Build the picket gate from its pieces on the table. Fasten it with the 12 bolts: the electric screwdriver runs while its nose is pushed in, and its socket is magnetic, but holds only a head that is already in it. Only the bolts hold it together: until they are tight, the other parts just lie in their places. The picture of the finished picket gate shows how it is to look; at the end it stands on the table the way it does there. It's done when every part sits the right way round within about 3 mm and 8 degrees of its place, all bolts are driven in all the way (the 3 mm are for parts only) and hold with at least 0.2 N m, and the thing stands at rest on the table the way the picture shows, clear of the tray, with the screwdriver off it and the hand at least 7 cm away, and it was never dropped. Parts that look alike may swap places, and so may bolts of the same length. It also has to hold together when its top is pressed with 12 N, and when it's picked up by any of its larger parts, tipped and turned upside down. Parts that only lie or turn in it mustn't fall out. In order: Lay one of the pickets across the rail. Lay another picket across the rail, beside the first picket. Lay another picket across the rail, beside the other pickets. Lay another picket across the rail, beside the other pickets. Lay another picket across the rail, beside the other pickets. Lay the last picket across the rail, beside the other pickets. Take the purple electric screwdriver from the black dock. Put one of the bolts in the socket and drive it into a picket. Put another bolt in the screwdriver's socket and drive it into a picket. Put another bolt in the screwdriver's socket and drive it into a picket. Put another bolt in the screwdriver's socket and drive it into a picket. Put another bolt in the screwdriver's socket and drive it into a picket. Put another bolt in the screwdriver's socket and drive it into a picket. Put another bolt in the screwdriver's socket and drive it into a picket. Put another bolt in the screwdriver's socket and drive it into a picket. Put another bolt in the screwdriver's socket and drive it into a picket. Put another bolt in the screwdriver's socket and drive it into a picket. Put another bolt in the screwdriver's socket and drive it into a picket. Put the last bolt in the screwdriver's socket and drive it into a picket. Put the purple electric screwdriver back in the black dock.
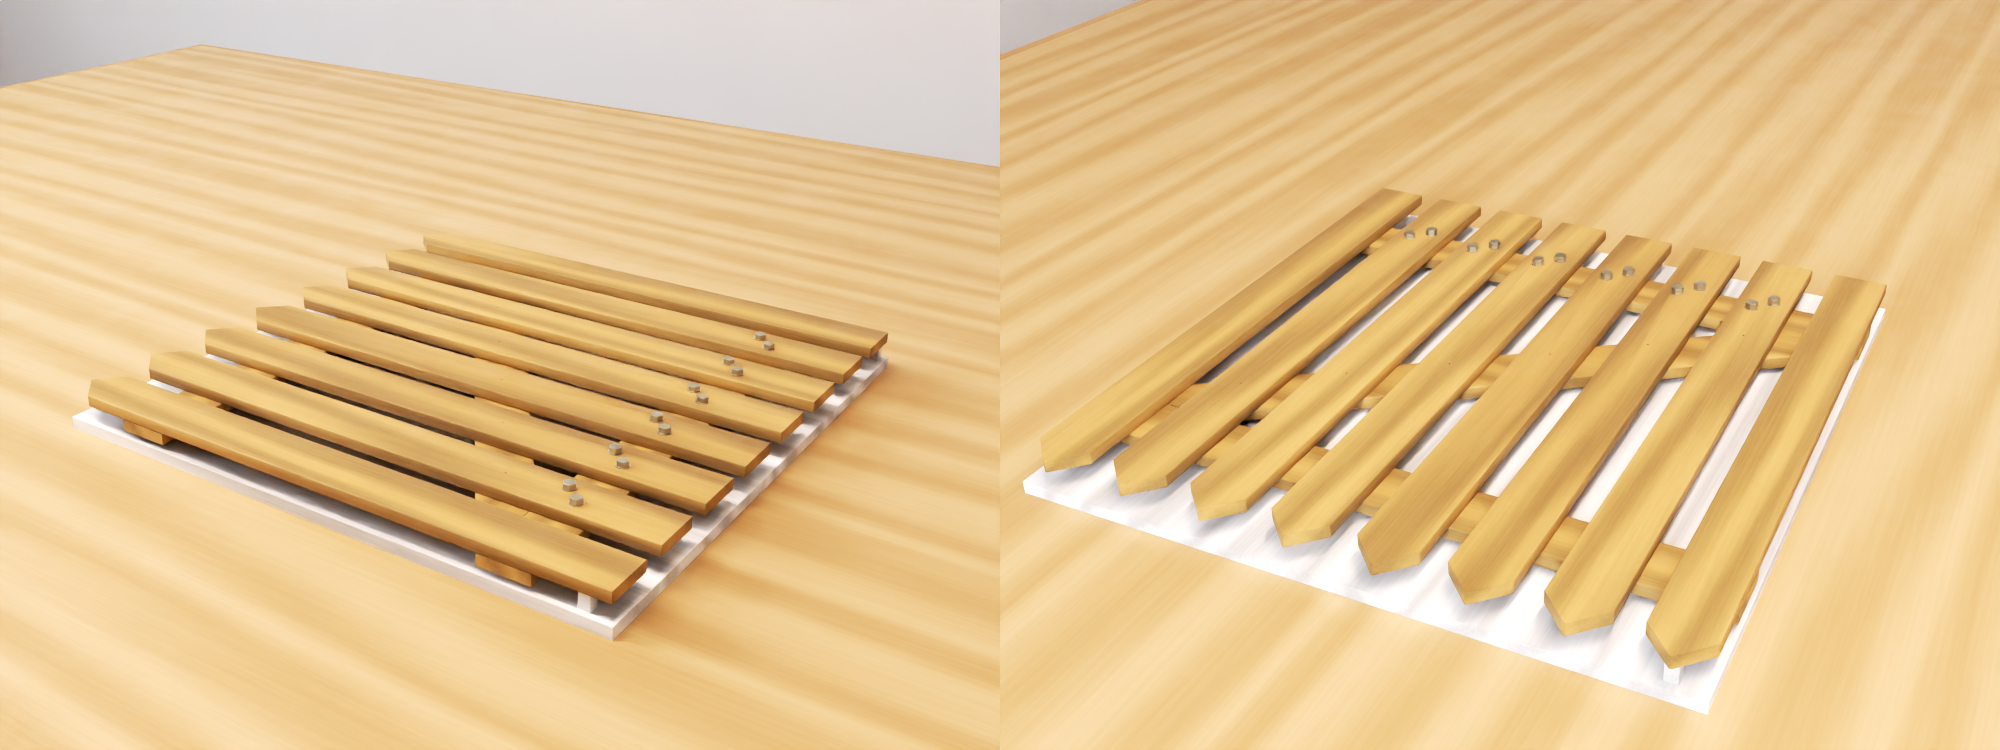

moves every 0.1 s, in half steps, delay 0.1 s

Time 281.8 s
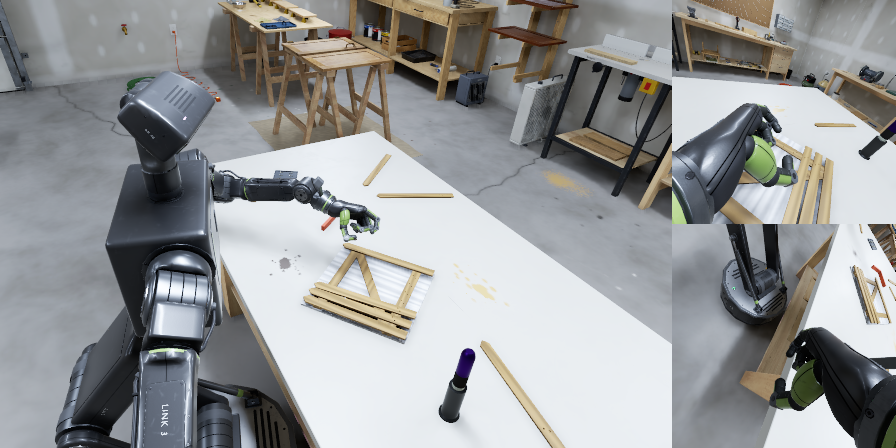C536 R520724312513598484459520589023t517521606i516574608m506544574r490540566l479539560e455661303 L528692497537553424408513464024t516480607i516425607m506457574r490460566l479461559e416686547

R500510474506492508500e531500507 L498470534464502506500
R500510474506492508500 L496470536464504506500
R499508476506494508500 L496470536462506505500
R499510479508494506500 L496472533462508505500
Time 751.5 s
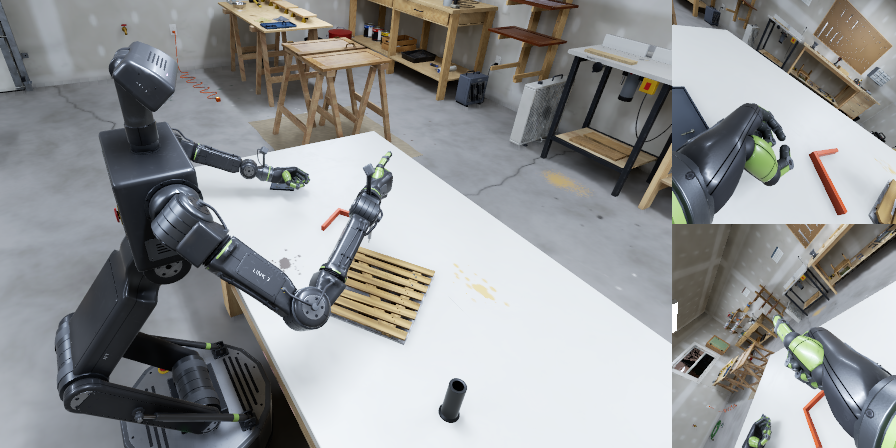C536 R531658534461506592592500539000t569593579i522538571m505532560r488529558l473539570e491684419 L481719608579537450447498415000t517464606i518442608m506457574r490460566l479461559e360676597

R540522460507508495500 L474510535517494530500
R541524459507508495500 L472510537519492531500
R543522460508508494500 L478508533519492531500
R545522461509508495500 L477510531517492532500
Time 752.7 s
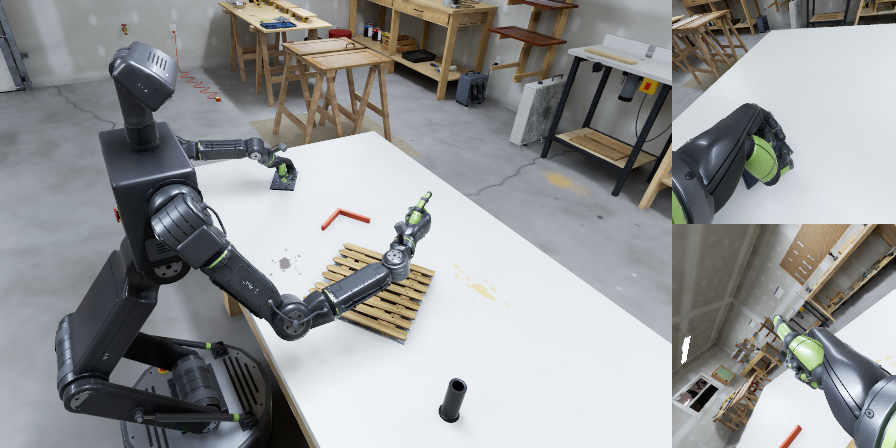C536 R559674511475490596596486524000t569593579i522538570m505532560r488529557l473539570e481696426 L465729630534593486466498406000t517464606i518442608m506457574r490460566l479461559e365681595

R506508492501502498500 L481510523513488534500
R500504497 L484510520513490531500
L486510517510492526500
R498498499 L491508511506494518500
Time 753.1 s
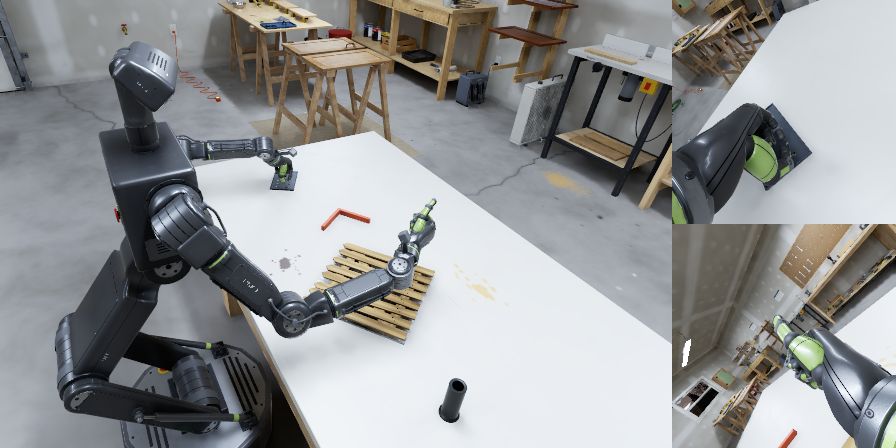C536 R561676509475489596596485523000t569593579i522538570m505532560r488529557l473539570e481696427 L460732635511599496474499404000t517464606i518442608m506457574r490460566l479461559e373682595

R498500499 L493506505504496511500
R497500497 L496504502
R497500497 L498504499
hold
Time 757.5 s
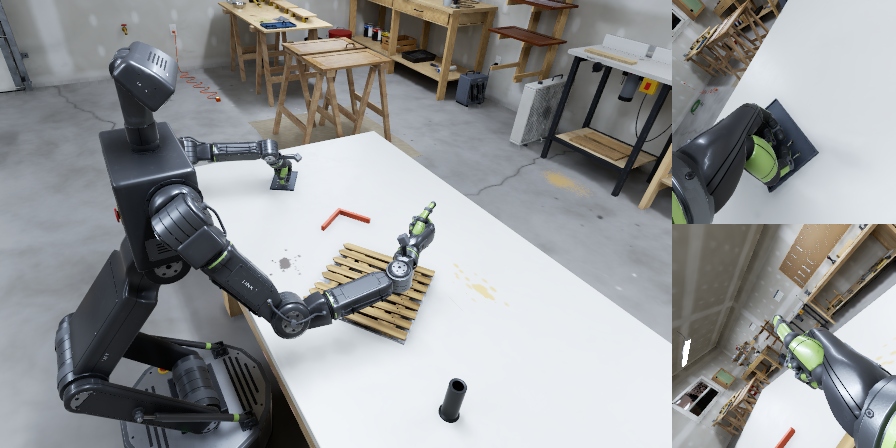C536 R561678509475489596596485523000t569593579i522538570m505532560r488529557l473539570e480697427 L459734637504600499476500403000t517464606i518442608m506457574r490460566l479461559e375682595

R496506499
R498504499
R500504497
R500504497
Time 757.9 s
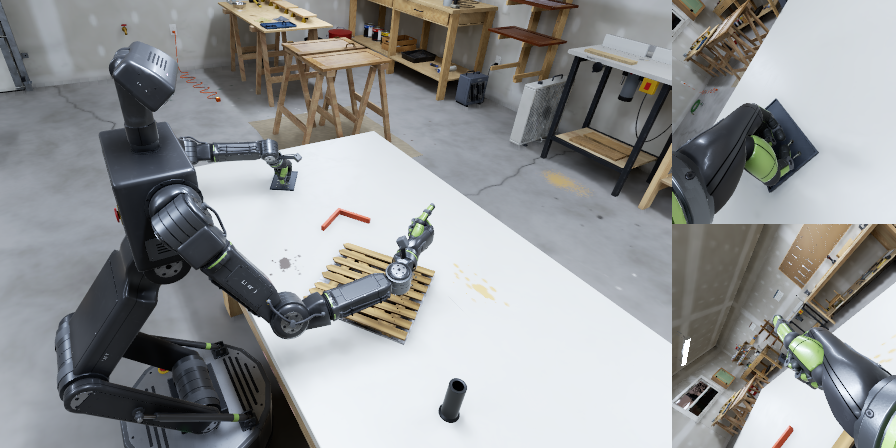C536 R561680509475489596596485523000t569593579i522538570m505532560r488529557l473539570e480698428 L459734637504600499476500403000t517464606i518442608m506457574r490460566l479461559e375682595

R498504499
R498508499
R498510499
R500496497
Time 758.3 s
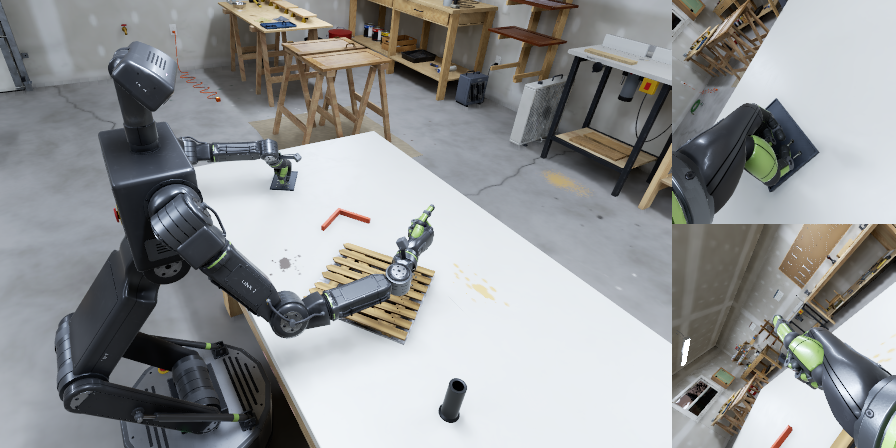C536 R560681509475490596596485523000t569593579i522538570m506532560r488529557l473539570e480698428 L459734637504600499476500403000t517464606i518442608m506457574r490460566l479461559e375682595

hold
R500498497
hold
hold
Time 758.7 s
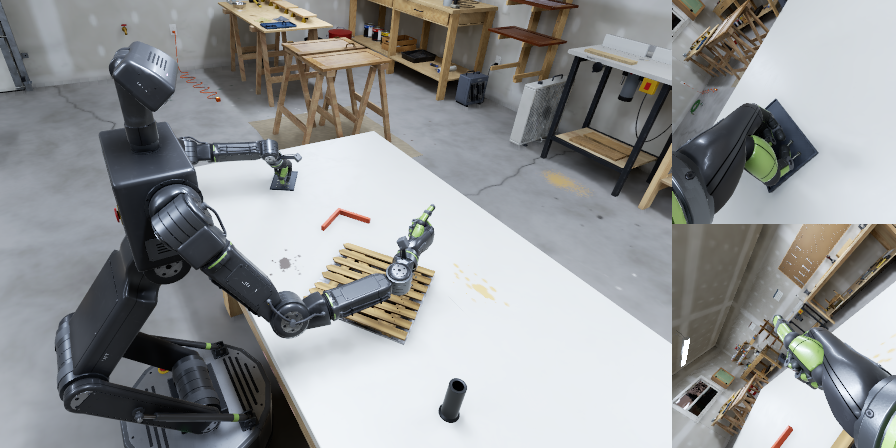C536 R561680509475489596596485523000t569593579i522538570m505532560r488529557l473539570e480697428 L459734637504600498476500403000t517464606i518442608m506457574r490460566l479461559e375682595

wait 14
R498502499
R498504499
R498506499
R498508499
R498508499
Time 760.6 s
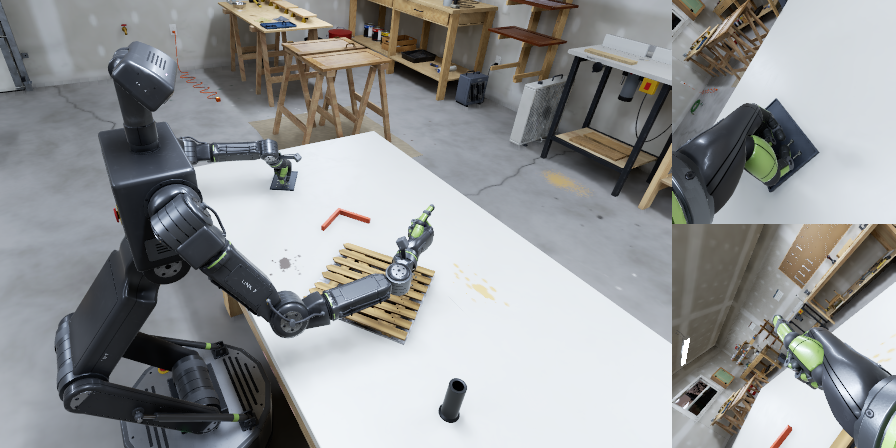C536 R560681509475490596596485523000t569593579i522538570m506532560r488529557l473539570e480698428 L459734637504600498476500403000t517464606i518442608m506457574r490460566l479461559e375682595

hold
R498506499
R498506499
hold
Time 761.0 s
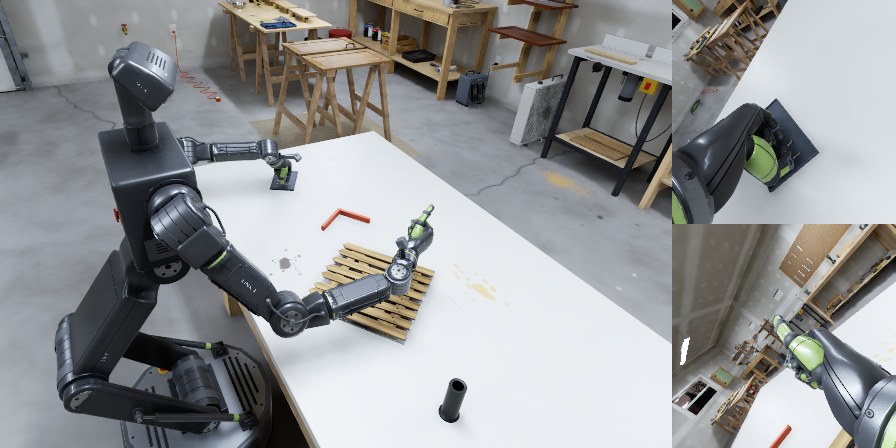C536 R560681509475490596596485523000t569593579i522538570m506532560r488529557l473539570e480698428 L459734637504600498476500403000t517464606i518442608m506457574r490460566l479461559e375682595

hold
Re493508525
R500506497
R498510499
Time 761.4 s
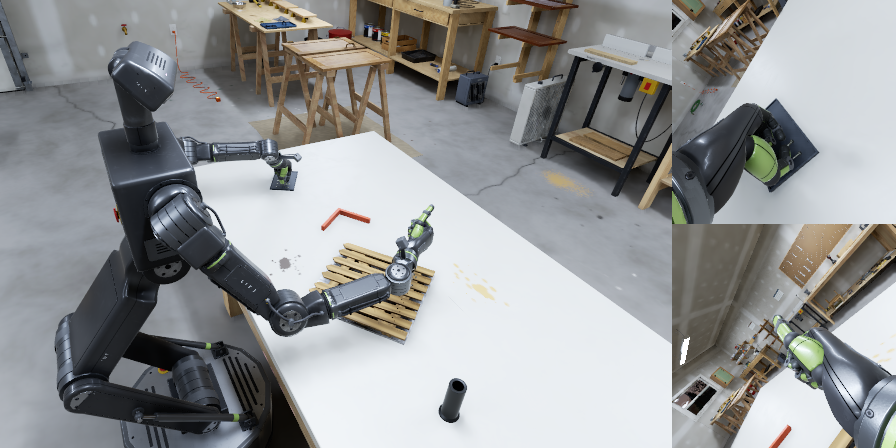C536 R560681509475490596596484523000t569593579i522538570m506532560r488529557l473539570e479698430 L459734637504600499476500403000t517464606i518442608m506457574r490460566l479461559e375682595

hold
hold
hold
R500508497
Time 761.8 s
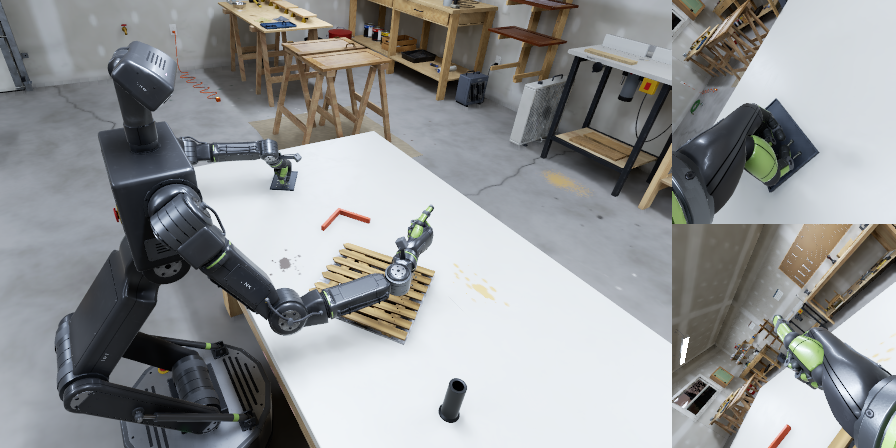C536 R560682509475491596596484523000t569593579i522538570m506532560r489529557l473539570e479698431 L459734637504600498476500403000t517464606i518442608m506457574r490460566l479461559e375682595

hold
R500508497
hold
R500508497
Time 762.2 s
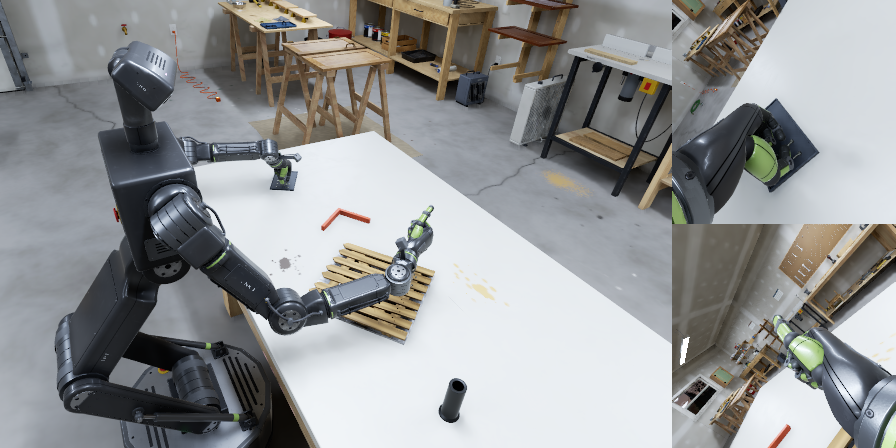C536 R560682509475491596596484523000t569593579i522538570m506532560r489529557l473539570e479698431 L459734637504600498476500403000t517464606i518442608m506457574r490460566l479461559e375682595

R500510497
hold
hold
hold
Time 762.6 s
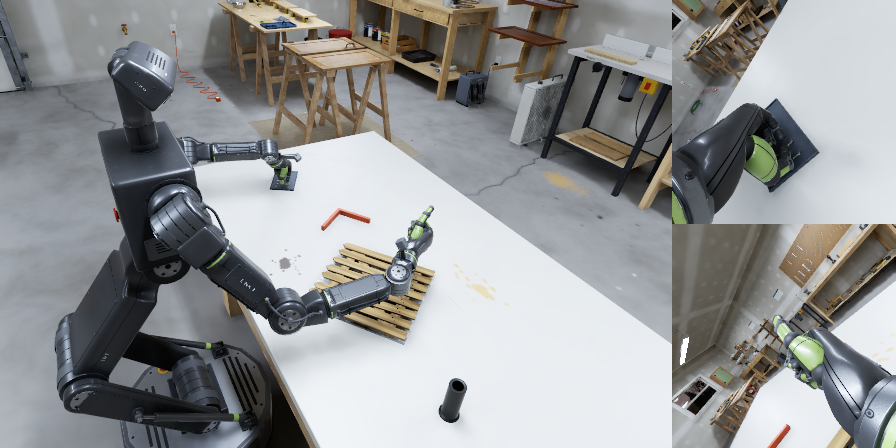C536 R560682509475491596596484523000t569593579i522538570m506532560r489529557l473539570e479698431 L459734637504600498476500403000t517464606i518442608m506457574r490460566l479461559e375682595

hold
hold
R500510497 L501498498
L504502498
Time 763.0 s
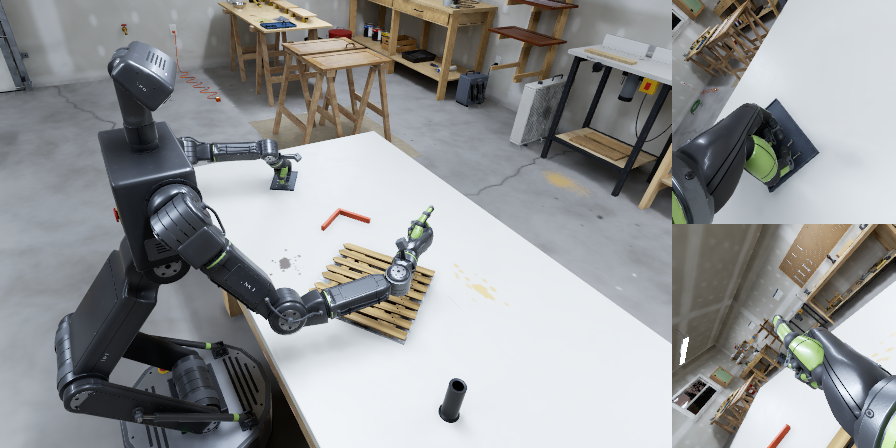C536 R560682509475491596596484523000t569593579i522538570m506532560r489529557l473539570e479698431 L459734637504600498476500403000t517464606i518442608m506457574r490460566l479461559e375682595

L504504498
L503506497
L501508496
L500510497
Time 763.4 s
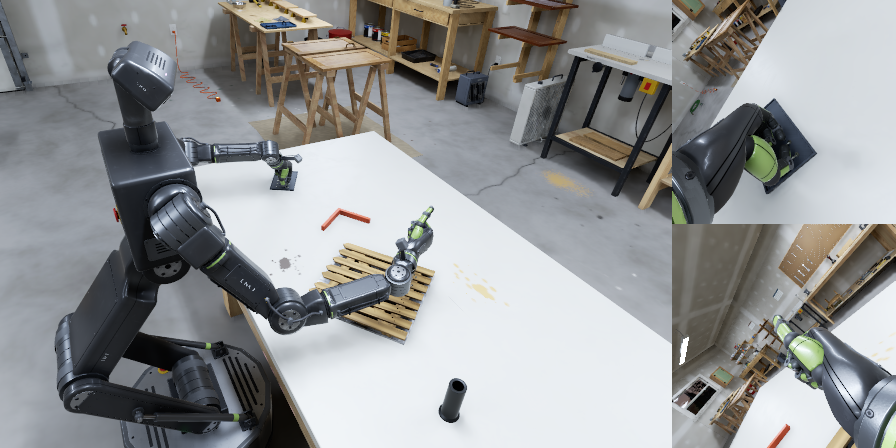C536 R560682509475491596596485523000t569593579i522538570m506532560r489529557l473539570e479698431 L459736637504600498476500403000t517464606i518442608m506457574r490460566l479461559e376683594

L500508497
L500506497
L500498497t500501500
R498510499 Lt500498499i500502499m500500499r500500499
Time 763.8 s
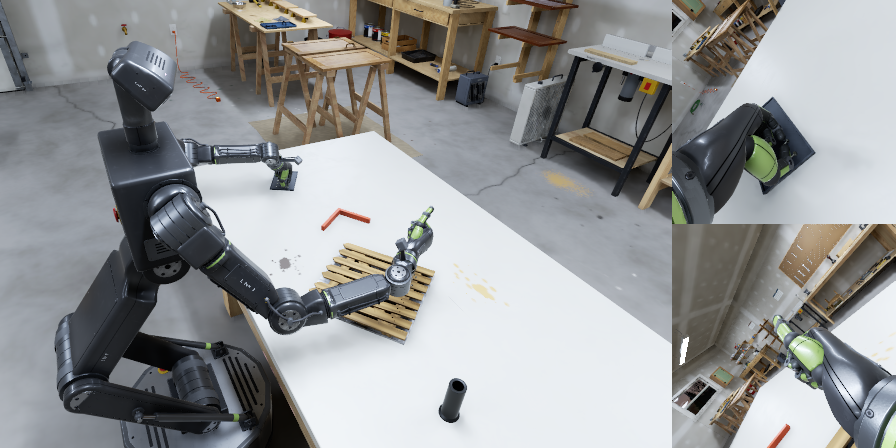C536 R560682509475490596596484523000t569593579i522538570m506532560r489529557l473539570e479698431 L459737637505600499476500403000t517464606i518442607m506457574r490460566l479461559e376684594

Lt501496498i501504498m500500497r500500497l500500498
Lt501494498i501505498
Lm500500497r500500497l501500497
Lt500497499i500503499m500500497r500500497
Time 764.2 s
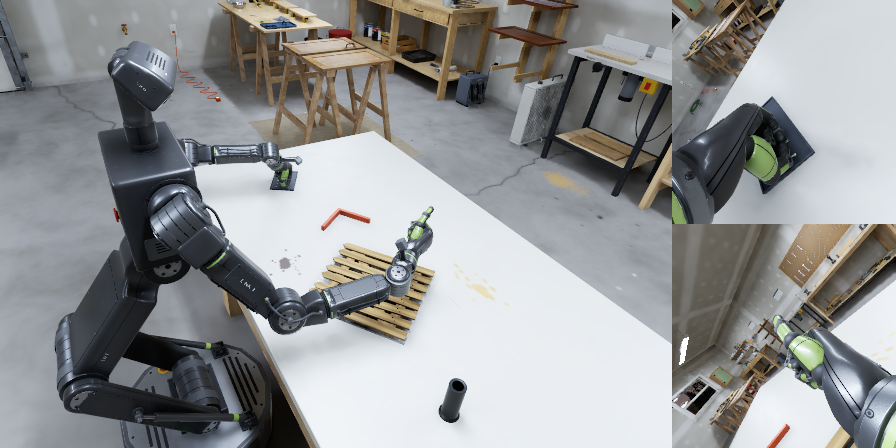C536 R560683509475491596596484523000t569593579i522538570m506532560r489529557l473539570e478699431 L459737637504600498476500403000t518460604i519446606m506457571r490460563l479461557e376684594

Rl500500497 Lm500500497r500500497l501500498
Lt500502501i500499501m500500497r500500497l500500498
L501500498i500498502m500499498r500499498
R500510497 L501502498t500502501m500500501r499499501l499499501
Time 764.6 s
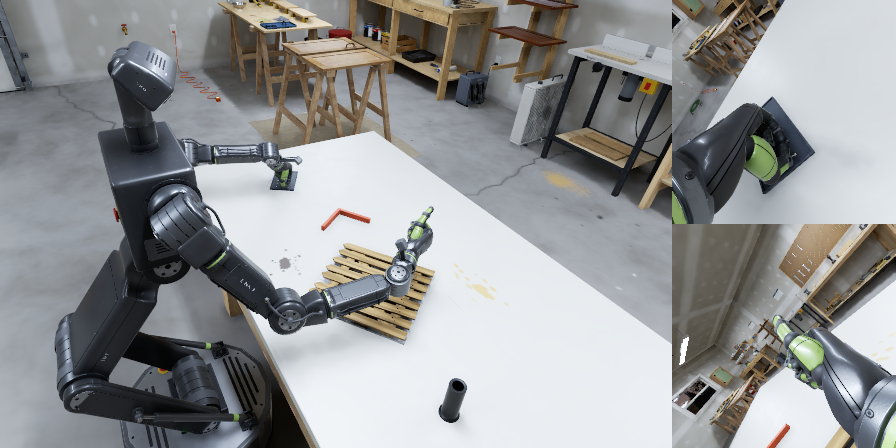C536 R560683509475491596596484523000t569593579i522538570m506532560r489529557l473538570e478699431 L459737637504600498476500403000t518461605i519446606m506457567r490460560l479461555e376684594

L500506497t499503501i499496502m500500506r500500506l500500505
Ri501501495r500503496 Lt500496501i500503501m500500507
Rl500500497
L500508497
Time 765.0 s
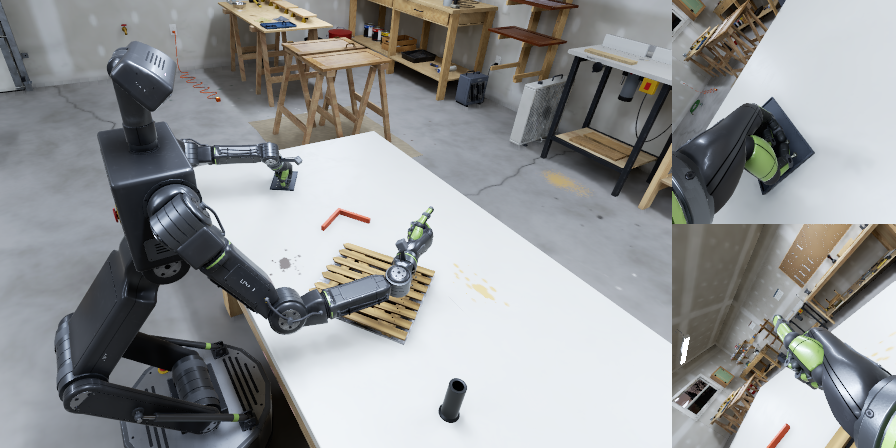C536 R560683509475490596596484523000t569593579i522538570m506532559r489529557l473538570e479698432 L460737637505600499476500403000t518460606i519446607m506456574r491460565l479461559e377684594

R498510499i500501495 Lt500501500i500499500
Lt500498498i500502499m500500499r500500499l500500499
L498508496t501496497i501504498m500500497r500500497l500500497
Lt501495497
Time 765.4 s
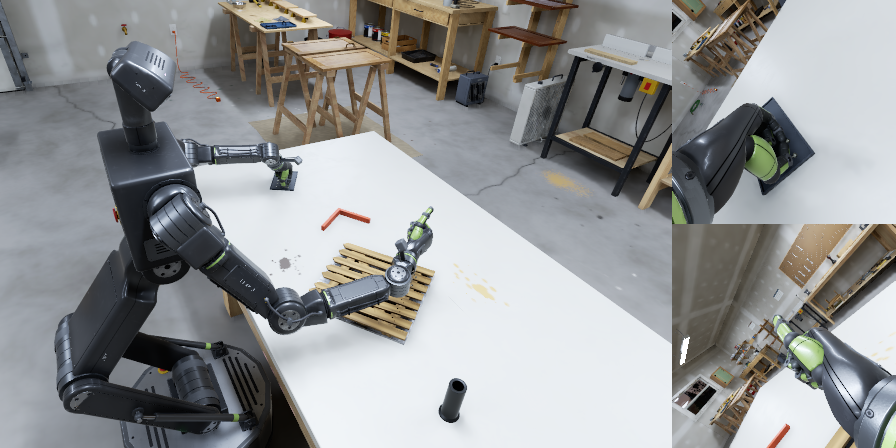C536 R560683509475490596596484523000t569593579i522538570m506532559r489529557l473538570e478699432 L460737637505600499476500403000t518460605i519447606m506456573r491460565l479461559e377684594

Lm500500497r499500497l501500497
R500510497 Lt500495498m500500497r499500497l501499498
Lt500497499i500503499m500500497l500499498e505528478
L501502496t500498500i500502500m500500497r500499497l500500498
